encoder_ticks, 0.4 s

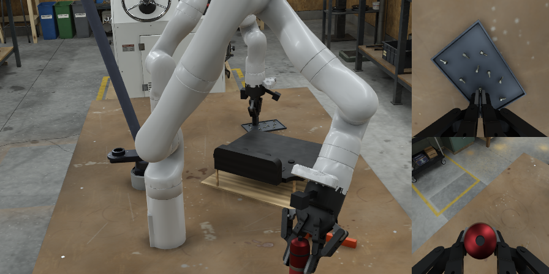R joints -29 33 8 97 34 62 60, 316 -718 185, -42 -39 -82, -68 73 0, 37. L joints -19 35 -6 124 9 22 29, 402 415 30, 0 0 -100, -40 -92 0, 2. Camera 100 -1606 814, 5 92 -38, 100 -7 -4
1713,2423,2138,3152,2440,2757,2731,37,1836,2447,1981,3456,2151,2295,2378,2

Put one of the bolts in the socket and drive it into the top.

1710,2357,2131,3078,2417,2875,2806,27,1733,2436,1869,3386,2126,2427,2512,0
